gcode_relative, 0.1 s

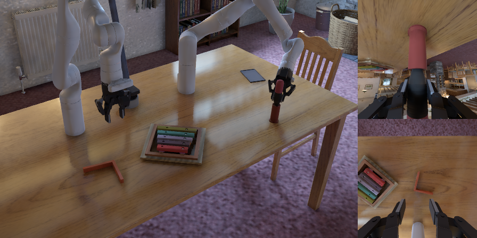R 469 -326 301, 0 0 -100, 0 -100 0, 48. L 542 503 131, 44 -75 -50, 86 50 0, 35. Camera 1621 -916 1126, -66 51 -55, 60 80 2

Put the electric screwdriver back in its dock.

T2 G91 G1 X0.0 Y0.0 Z0.0 A0.0 B0.0 C0.0 S25.2
